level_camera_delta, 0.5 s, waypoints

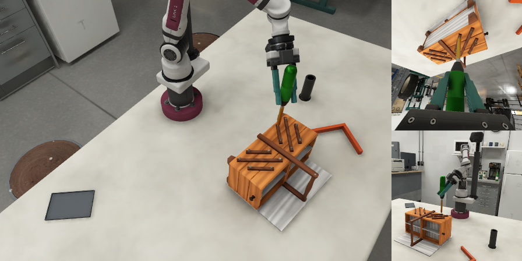R 219 630 609, 9 74 -67, 99 0 13, 33. Camera 921, -5 78 63, 100 6 0

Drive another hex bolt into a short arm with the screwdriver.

R500498500500500500469
